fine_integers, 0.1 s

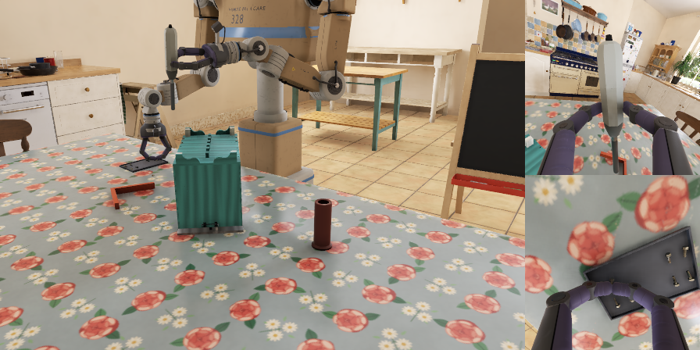R 335 -282 9, 0 0 -100, 86 -51 0, 0, tips 0 -8 130, 0 6 130. L 522 96 401, 92 -38 -8, -33 -88 33, 23, tips 0 20 145, 0 -19 146. Base. Camera 1268 1015 494, -72 -61 -33, -64 77 -1
33528,-28191,941,27323,15504,2,0,0,-770,12960,0,582,12979,52153,9584,40147,20117,-566,17334,2312,0,2032,14516,0,-1940,14621,0,0,0

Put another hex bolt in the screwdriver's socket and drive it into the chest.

33438,-28166,1395,27331,15500,-22,30,0,-339,12714,0,-125,12552,52115,9615,40206,20099,-560,17340,840,0,-509,13392,0,2032,12245,1,2,0
